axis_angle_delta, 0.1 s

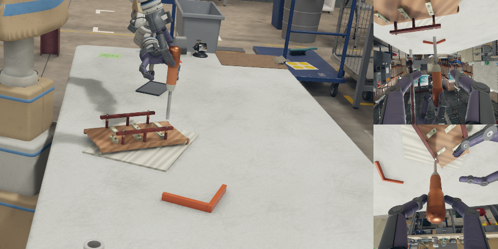R 575 -140 278, 44 8 -90, -14 99 2, 29, tips 0 -23 145, 0 23 145. L 533 -78 203, 54 -79 -31, 83 56 0, 60, tips 0 39 146, 0 -38 147. Base. Camera 1030 -1779 739, -22 91 -36, 96 27 9

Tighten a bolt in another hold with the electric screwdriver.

right position: -0.1 -0.1 0.1; gripper: 1.4; thumb: 0.0 2.3 -1.0; index: 0.0 -3.3 -1.6
left position: -0.1 0.0 0.0; gripper: 6.0; thumb: 0.0 0.0 0.0; index: 0.0 0.0 0.0
base: 0.0 0.0 0.0
